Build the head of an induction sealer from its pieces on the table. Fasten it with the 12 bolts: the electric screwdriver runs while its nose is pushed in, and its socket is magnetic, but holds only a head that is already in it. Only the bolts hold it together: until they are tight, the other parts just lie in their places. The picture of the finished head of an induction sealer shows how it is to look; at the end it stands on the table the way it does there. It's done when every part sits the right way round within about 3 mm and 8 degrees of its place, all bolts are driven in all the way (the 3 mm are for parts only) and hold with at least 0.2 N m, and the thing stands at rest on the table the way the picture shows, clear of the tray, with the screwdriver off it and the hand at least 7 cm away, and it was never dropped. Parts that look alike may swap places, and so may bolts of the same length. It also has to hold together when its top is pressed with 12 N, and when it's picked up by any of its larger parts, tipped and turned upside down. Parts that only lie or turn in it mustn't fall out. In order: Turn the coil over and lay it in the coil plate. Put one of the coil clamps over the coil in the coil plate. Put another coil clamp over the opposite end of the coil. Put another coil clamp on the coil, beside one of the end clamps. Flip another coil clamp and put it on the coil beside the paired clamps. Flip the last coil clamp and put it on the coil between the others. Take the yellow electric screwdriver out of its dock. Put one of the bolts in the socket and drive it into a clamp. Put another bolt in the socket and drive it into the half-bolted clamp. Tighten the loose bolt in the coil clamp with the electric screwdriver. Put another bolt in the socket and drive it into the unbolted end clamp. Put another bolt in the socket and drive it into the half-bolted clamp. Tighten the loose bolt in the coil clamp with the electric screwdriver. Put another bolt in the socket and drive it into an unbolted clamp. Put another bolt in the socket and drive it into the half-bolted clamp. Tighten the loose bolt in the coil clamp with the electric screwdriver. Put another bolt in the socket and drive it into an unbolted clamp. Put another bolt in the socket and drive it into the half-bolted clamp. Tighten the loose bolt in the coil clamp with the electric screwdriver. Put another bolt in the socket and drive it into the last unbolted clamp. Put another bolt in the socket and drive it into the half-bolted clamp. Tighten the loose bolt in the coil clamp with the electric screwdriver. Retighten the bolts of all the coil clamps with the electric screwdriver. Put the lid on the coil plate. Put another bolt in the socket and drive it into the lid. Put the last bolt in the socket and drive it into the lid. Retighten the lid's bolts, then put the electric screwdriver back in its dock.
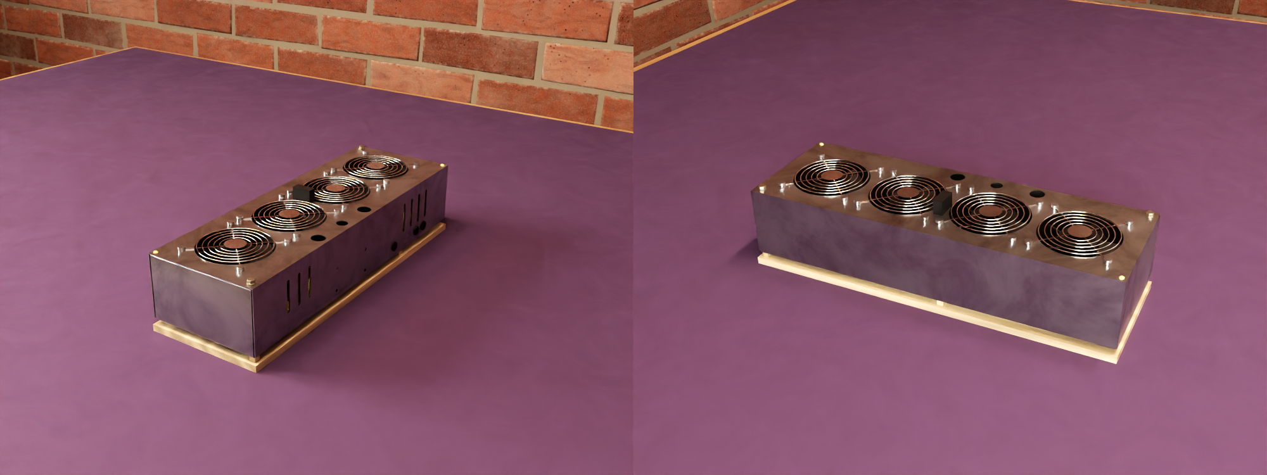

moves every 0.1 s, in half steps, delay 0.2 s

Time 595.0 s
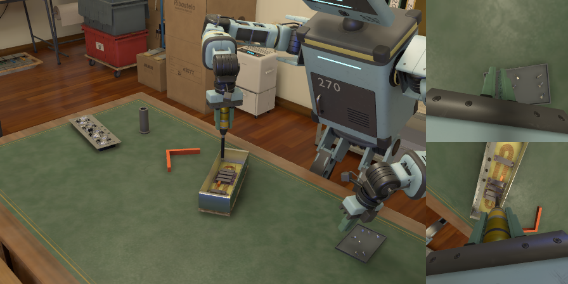C529 R510679597501600497405500470032e503616674 L599720515475595517589515543008e687663530

R498536502 L544512453480514474500
R500512500 L526506470487510485500
L513504487495506492500
L504502496
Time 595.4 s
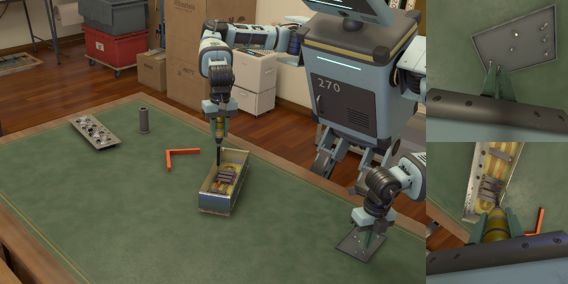C529 R507688599501600497405500470032e501622677 L611723502499600501596501529008e684659528

hold
hold
hold
hold
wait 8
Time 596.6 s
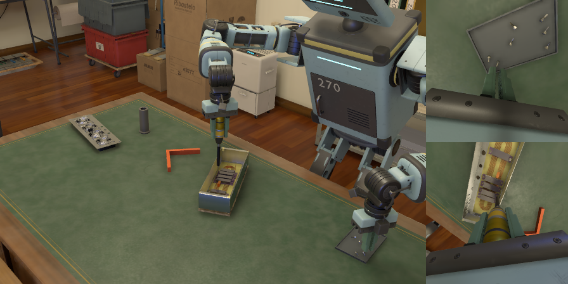C529 R507688599501600497405500470032e501622677 L612724501500600500596500528008e683660528

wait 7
R500504502
R500514502
R500524504
R500530504
R502528504
R502520502
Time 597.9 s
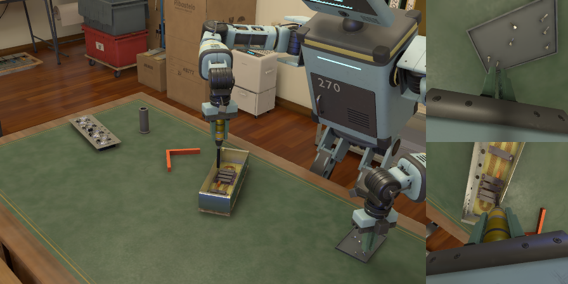C529 R507691600501600497405500470032e501623677 L612724501500600500596500528008e683660528

R500508500
hold
hold
hold
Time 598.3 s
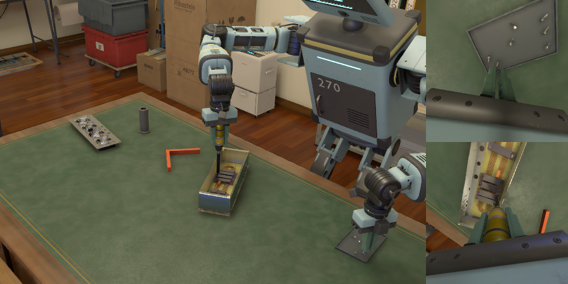C529 R507695600501600497405500470032e501625677 L612724501500600500596500528008e683660528

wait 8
R500500496
R498500494
R498500494
hold
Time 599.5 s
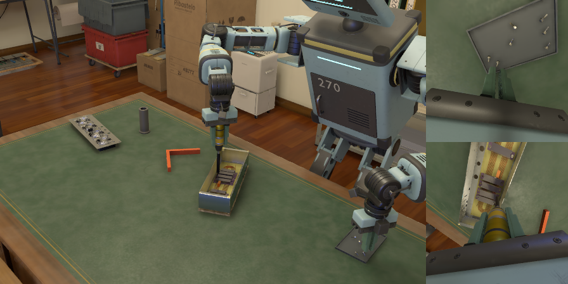C529 R507695600501600498405500470032e501625676 L612724501500600500596500528008e683660528

hold
hold
R500500500
hold
R500502500
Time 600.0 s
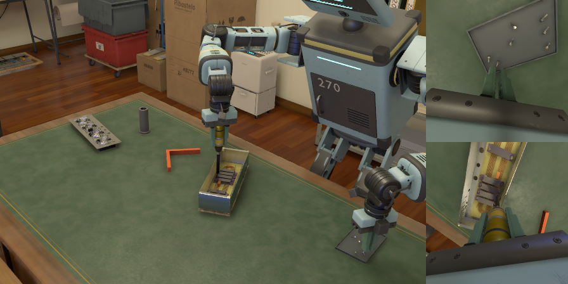C529 R507696599501600497405500470032e501626676 L612724501500600500596500528008e683660528

R500502500
R502502502
hold
R502502500
R500502496
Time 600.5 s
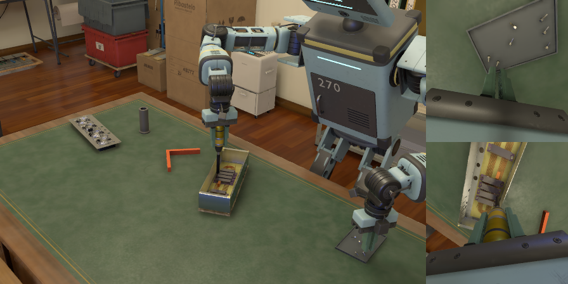C529 R507696599501600497405500470032e501626676 L612724501500600500596500528008e683660528

hold
R502502500
hold
R500500500
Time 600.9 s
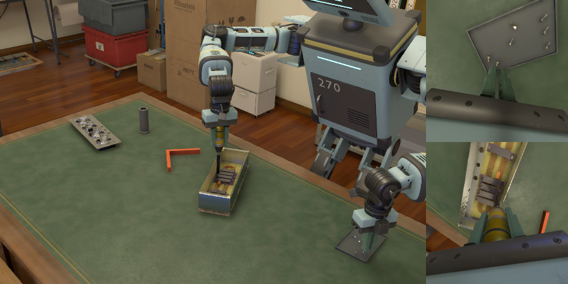C529 R507696599501600498405500470032e501626675 L612724501500600500596500528008e683660528

R498500500
hold
R500500500498502500500
hold
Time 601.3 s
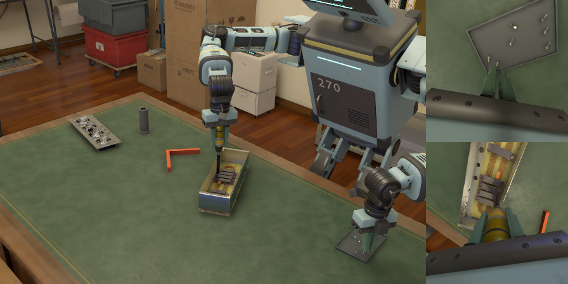C529 R507696599501600498405500470032e501626676 L612724501500600500596500528008e683660528

hold
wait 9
R500500498
R500500496
hold
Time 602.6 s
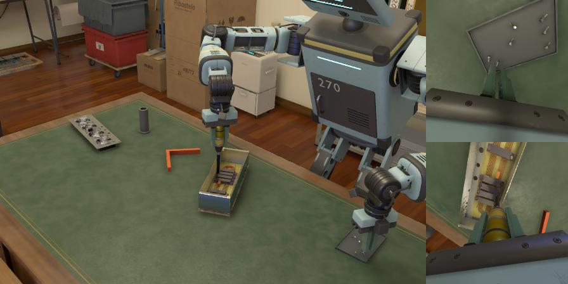C529 R507696599501600497404500471032e501626676 L612724501500600500596500528008e683660528

R498500498
R496500500
hold
R498500502
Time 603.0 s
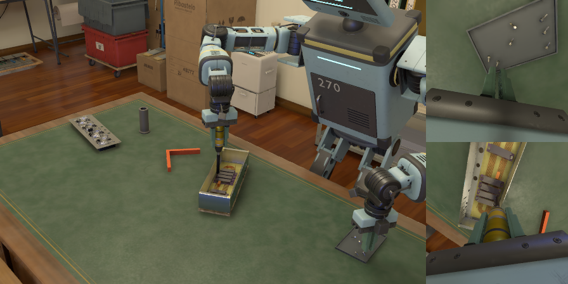C529 R507696599501600497404500471032e501626676 L612724501500600500596500528008e683660528

R500500504
R502500504
R504500502
R504500500
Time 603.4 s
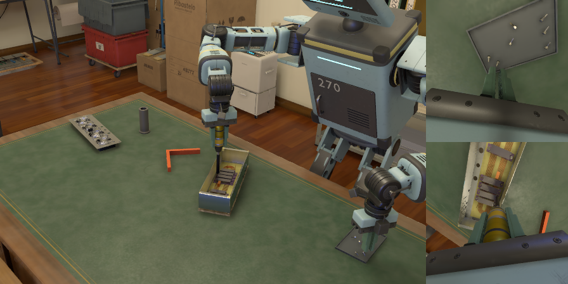C529 R507696600501600496404500471032e501626676 L612724501500600500596500528008e683660528

R504500496
Re503494490
R500502496
hold
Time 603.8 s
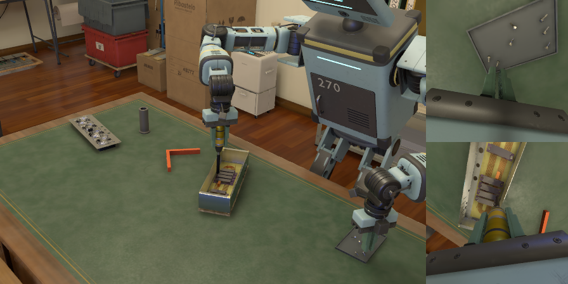C529 R507696599500600497404499471032e501625676 L612724501500600500596500528008e683659528

R498502500
hold
hold
R500502500
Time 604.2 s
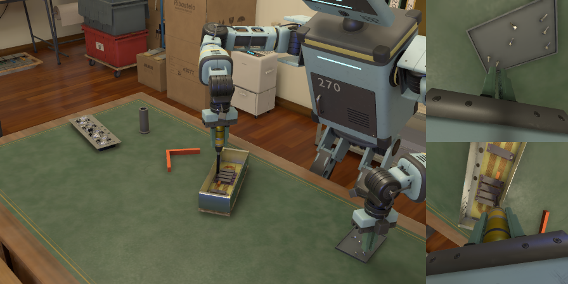C529 R507696599501600497404500471032e501625676 L612724501500600500596500528008e683659528

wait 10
R500502498
R502502496
hold
R504502500
R504502502
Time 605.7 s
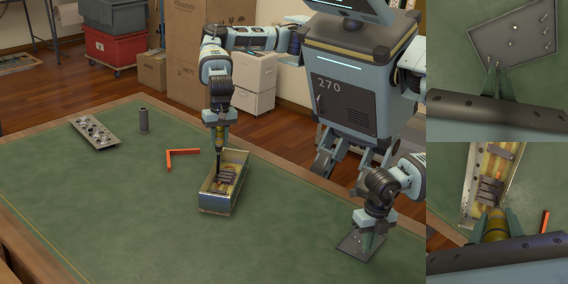C529 R507696599501600497404500471032e501625675 L612724501500600500596500528008e683659528

R502502504
R500502504
R498502504
R496502500
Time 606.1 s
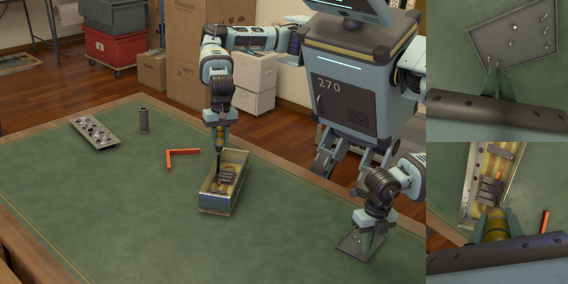C529 R507696600500600496404499471032e501625677 L612724501500600500596500528008e683659528

R494502498
R496502496
R496502494
R500502494
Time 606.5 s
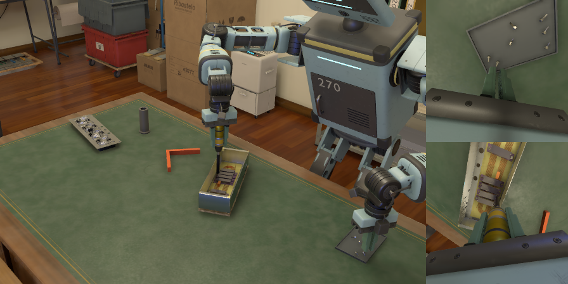C529 R507696599502600497404501471032e501625676 L612724501500600500596500528008e683659528

R502502496
R502502498
R500502500
R500502500
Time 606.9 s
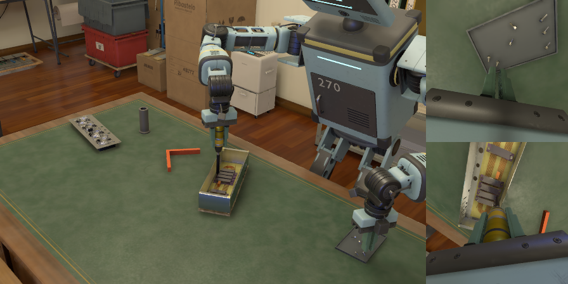C529 R507696599501600498404500471032e501625675 L612724501500600500596500528008e683659528

hold
hold
hold
hold
